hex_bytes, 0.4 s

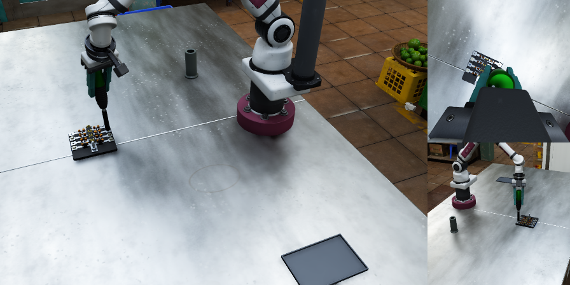R -303 582 933, -25 93 28, 75 0 66, 31. Camera 728, 0 63 77, 100 0 0

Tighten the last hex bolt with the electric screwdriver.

7FC7FF80A800800800FF7
